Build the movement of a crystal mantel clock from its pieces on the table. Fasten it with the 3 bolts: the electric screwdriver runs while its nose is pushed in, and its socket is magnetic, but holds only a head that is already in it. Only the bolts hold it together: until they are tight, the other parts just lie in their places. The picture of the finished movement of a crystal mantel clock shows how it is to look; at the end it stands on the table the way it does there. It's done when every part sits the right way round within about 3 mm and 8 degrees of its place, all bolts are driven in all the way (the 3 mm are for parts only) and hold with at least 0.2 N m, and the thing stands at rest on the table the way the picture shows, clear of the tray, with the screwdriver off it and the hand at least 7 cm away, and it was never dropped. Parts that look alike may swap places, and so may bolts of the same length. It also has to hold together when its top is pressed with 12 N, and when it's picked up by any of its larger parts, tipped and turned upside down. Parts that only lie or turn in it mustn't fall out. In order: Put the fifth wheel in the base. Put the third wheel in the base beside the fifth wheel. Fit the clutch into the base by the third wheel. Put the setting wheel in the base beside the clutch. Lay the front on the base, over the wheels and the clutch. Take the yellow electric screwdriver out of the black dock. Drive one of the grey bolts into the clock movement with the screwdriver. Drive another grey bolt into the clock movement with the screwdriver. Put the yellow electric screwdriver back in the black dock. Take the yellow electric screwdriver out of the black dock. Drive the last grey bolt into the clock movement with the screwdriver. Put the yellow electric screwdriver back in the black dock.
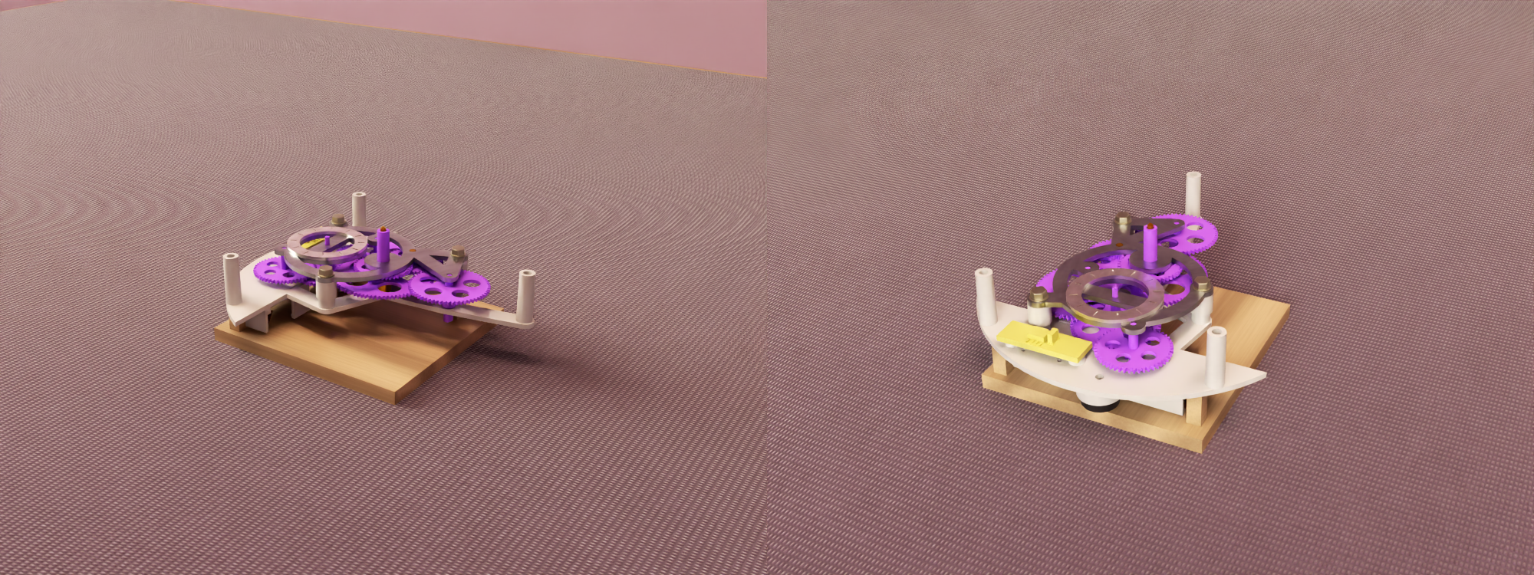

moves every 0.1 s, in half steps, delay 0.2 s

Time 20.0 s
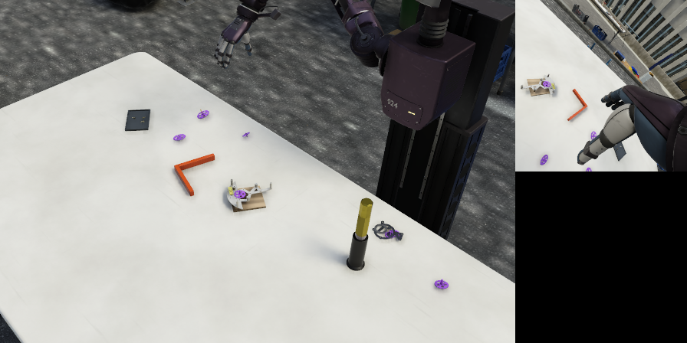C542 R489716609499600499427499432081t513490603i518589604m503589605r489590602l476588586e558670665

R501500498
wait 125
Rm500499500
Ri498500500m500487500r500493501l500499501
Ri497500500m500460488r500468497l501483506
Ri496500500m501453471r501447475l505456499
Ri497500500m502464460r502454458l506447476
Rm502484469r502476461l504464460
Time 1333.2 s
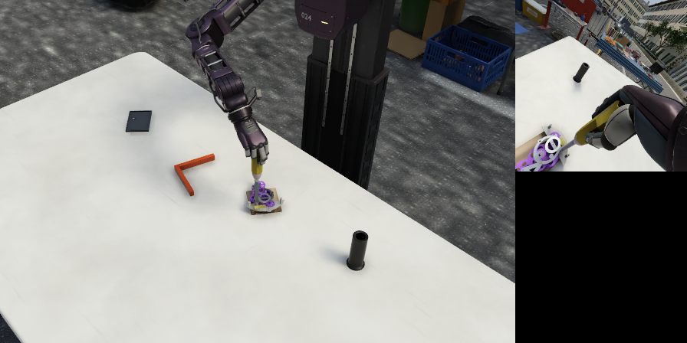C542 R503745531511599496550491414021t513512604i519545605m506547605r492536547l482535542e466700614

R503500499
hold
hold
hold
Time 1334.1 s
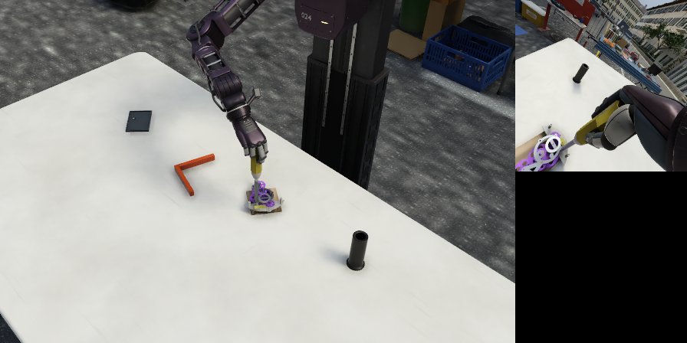C542 R503745531512599495550490414021t513512604i520545605m506547605r492536547l482535542e466703616

hold
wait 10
Rm498492496
hold
hold
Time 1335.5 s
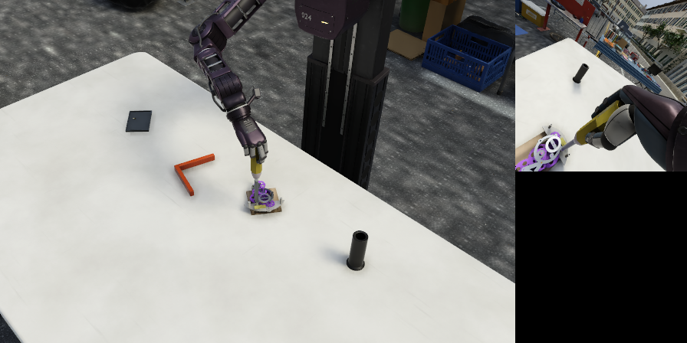C542 R503745531511599495550490414021t513512604i520545605m506547605r492536547l482535542e468705616

hold
hold
hold
hold
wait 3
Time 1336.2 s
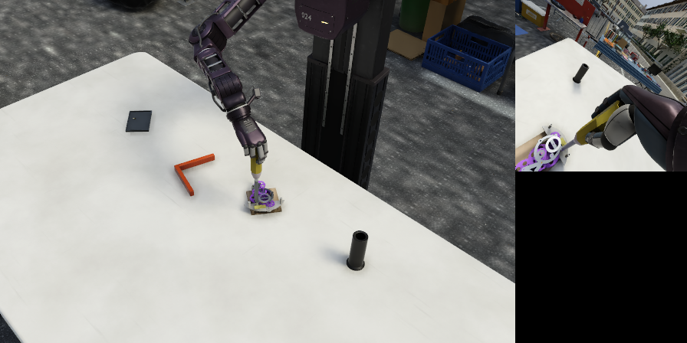C542 R503745531511599495550490414021t513513604i520545605m505547605r492536547l482535542e468705616

hold
hold
hold
hold
hold
hold
Rt499512498
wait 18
Rt499515498i499495498m500491496
Rt500519497i498493498m500489495
R503502499t500520496i498493497
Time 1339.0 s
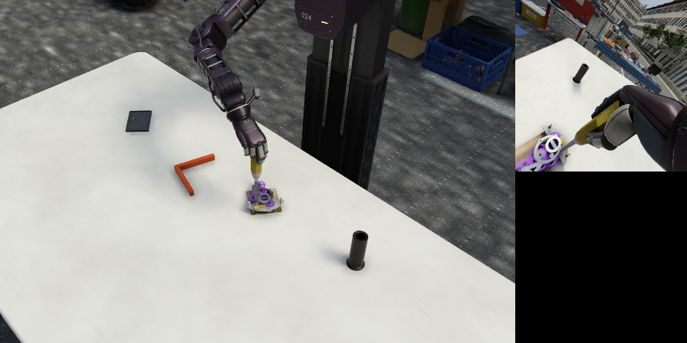C542 R503745531511599495550490414021t513513604i520545605m505547605r492536547l482535542e468705616

R504504500t500522495i498491497m499487494
hold
hold
R502504501m502486493
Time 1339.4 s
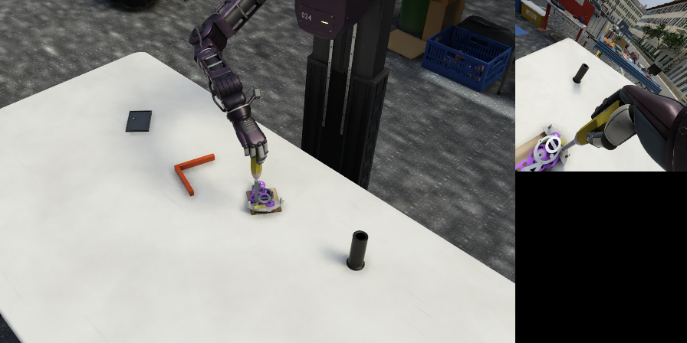C542 R503745531511599495550490414019t512513604i520544605m503547605r492536547l482535542e468705616

hold
hold
Ri497491497m503486493
R500506500500502500500t499522495
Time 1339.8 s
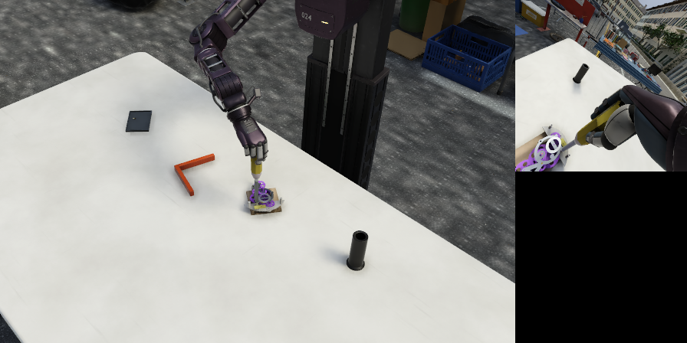C542 R503745531511599495550490414019t513514604i521544606m500546605r492536547l482535542e468705616

Ri497491496m502486493
R502506501m497489495
Rt501523495
Rt502522495i497493497m500486493
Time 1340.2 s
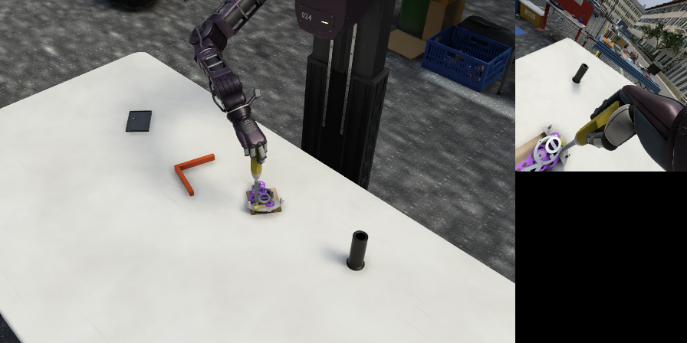C542 R503745531512599495549489413019t511513604i521542605m506547606r492536547l482535542e468705616

hold
Rt503522495m498487493
R502506501m497488494
Rm497487493
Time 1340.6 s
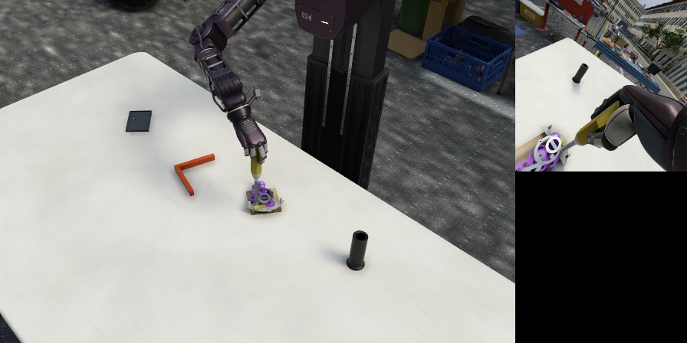C542 R503745531512599495549490413020t511513604i520543605m508547606r492536547l482535542e468706616

Rm499486493
Ri498491497
R500506500502502501500m502485492
Ri497490496
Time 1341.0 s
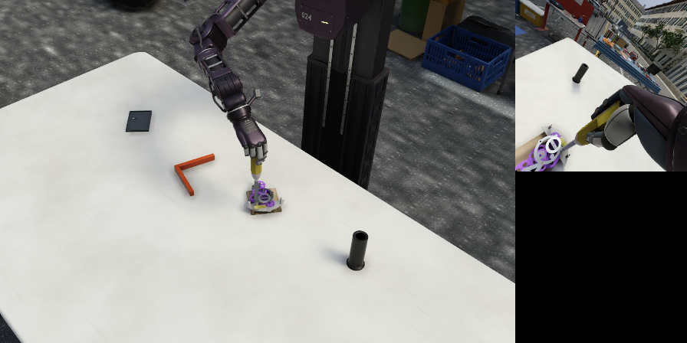C542 R503745531512599494549489413019t513514604i520544606m501546606r492536547l482535542e468706616

R502506501
Rm499487493
Rm498489494
R502508501
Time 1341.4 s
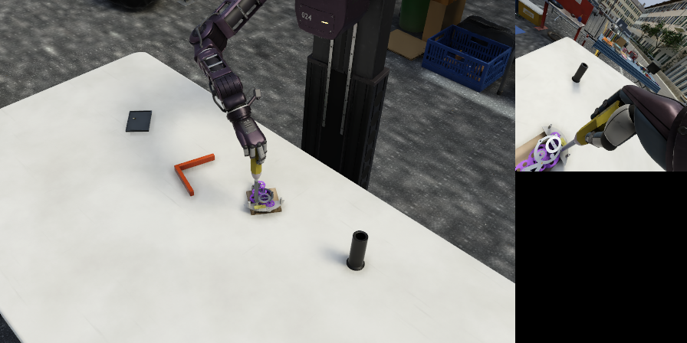C542 R503745531511599495548490413019t513513604i520543606m506546606r492536547l482535542e468706616

Ri497491496m498487493
hold
Rm500486493
Rm502486492
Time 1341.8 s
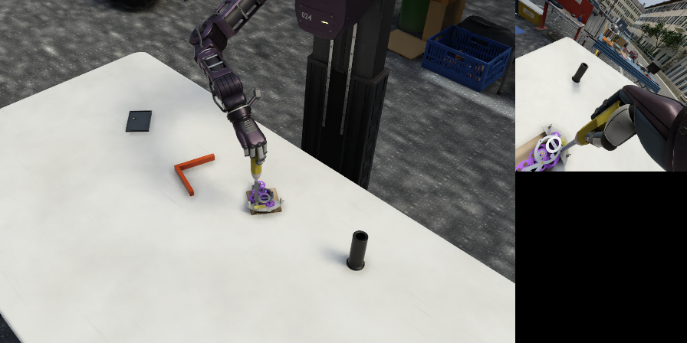C542 R503745531511599495548490413019t513513604i520543606m503546605r492536547l482535542e468706616

Rt500522495m501486493
Rm498489494
R502508501m500487493
R502508501500502500500m501486492
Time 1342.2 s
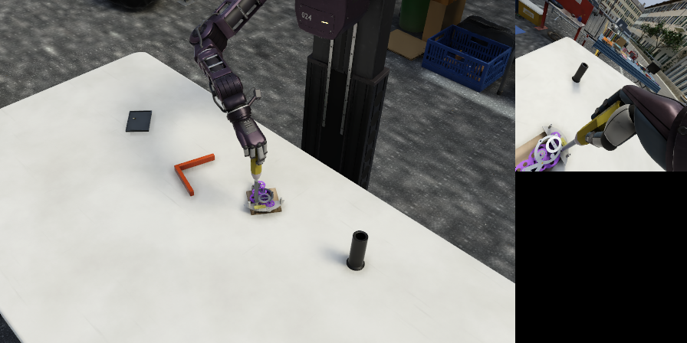C542 R503745531511599495548490413019t513513604i520543606m503546605r492536547l482535542e468706616

Rm500486493
R503506499m500487493
Rt499522495
Rm498488494
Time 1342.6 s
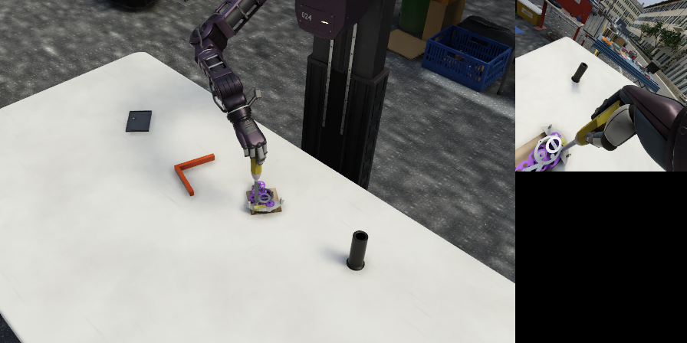C542 R503746531512599494547490413019t513513604i520543606m505547606r492536547l482535542e468706616

R502508501t501522496m496489495
Ri498492497m497487494
Rt503522496m499485493
Rm500485492
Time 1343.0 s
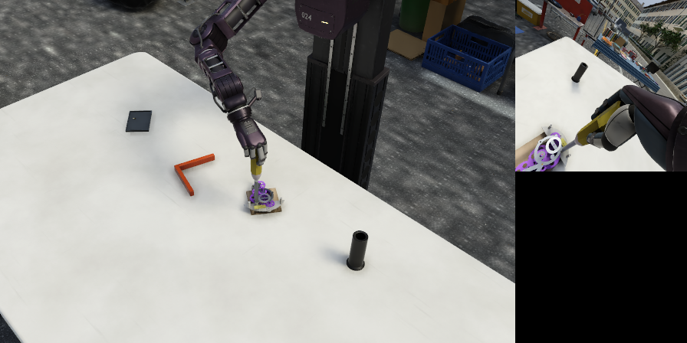C542 R503746531512599495547490413019t511513604i520543606m504547606r492536547l482535542e468706616

hold
Rm498486492
Ri497491496m501485491
Rm502484491
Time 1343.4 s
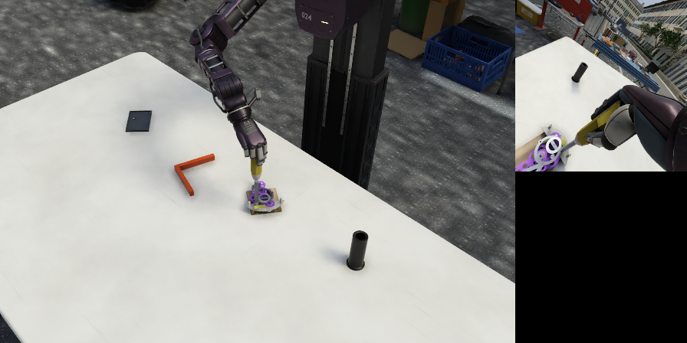C542 R503746531512599494547490413019t512513604i520543606m502547606r492536547l482535542e468706616

hold
R502508501501502503500t500522495m500486493
Rm498488494
hold
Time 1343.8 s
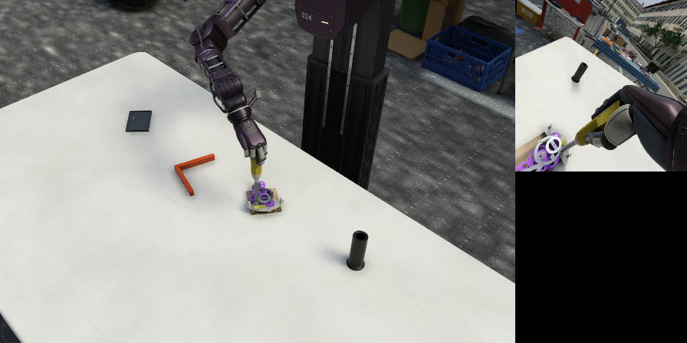C542 R503746531512599494547490413020t513513604i519543606m507547606r492536547l482535542e468706616

Rm500486492
hold
R500508500500500500500m500485492
Rm503484491
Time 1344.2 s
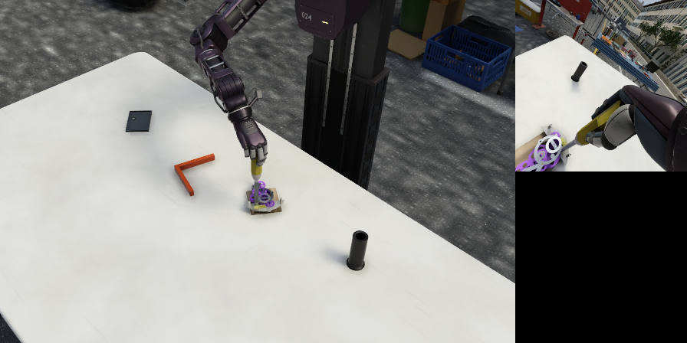C542 R503746531511599494547490412019t513513604i519544606m502547605r492536547l482535542e468706616

Rt499521495
Rm499486492
Rm499487493
Ri499492497m498488494
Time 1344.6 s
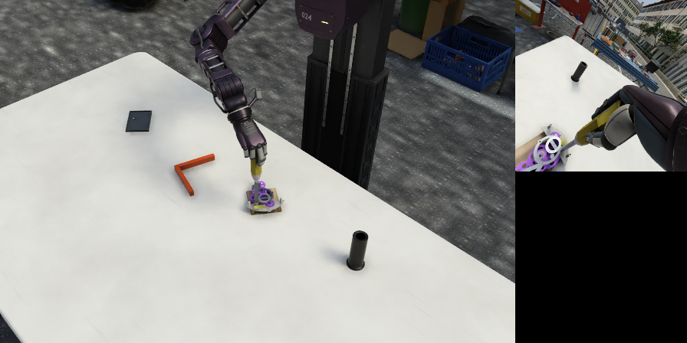C542 R503746531511599494547490412020t512513604i519543606m506547606r492536547l482535542e468706616

R501498498t510524496i499496498
Rt512524496m496487493
Ri498495498m498485492
R504500500t506522496i498491497
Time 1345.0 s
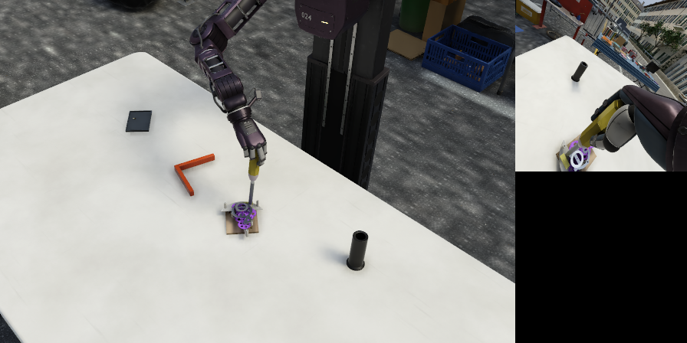C542 R503746531511599495547490412020t508513604i520542605m506547606r492536547l482535542e468706616

Rt501522495i498490496m502485491
hold
Rt498522496
Rt498522495m499488494
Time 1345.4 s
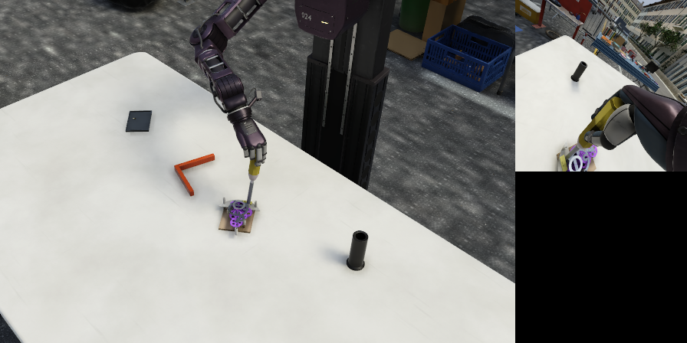C542 R503746531511599494547490412019t515513604i520544606m504546605r492536547l482535542e468706616

Rt498522496i498492497m498489495
Rt498520496i498493497m498490495
Rt498519497m498490495
Rt498517497i498493497m498490495
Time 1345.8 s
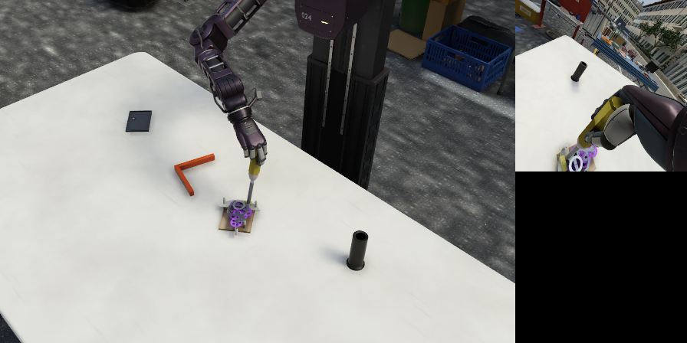C542 R503746531511599494547490412020t514513604i520544606m507546606r492536547l482535542e468706616

hold
Rt498516497i499494498
hold
Rt498515498
hold
Rt497515498
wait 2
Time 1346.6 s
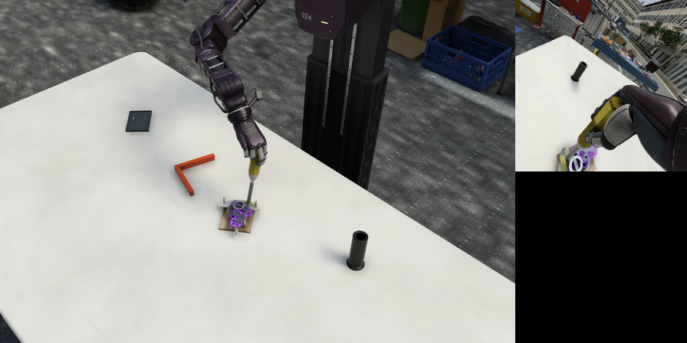C542 R503746531511599494547490412020t514512604i520544606m506547606r492536547l482535542e468706616

Rm499491495
Ri498495498
hold
hold
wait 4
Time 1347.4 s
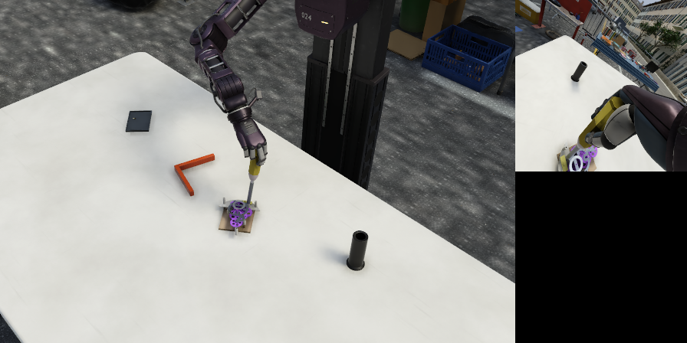C542 R503746531511599494547490412020t513512605i520544606m506547606r492536547l482535542e468706616

hold
hold
hold
Ri499495498
hold
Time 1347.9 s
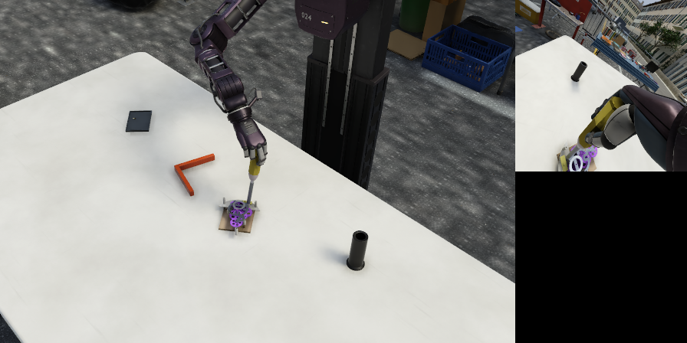C542 R503746531511599494547490412020t513512605i520544606m506547606r492536547l482535542e468706616

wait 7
Rm499490495
hold
hold
hold
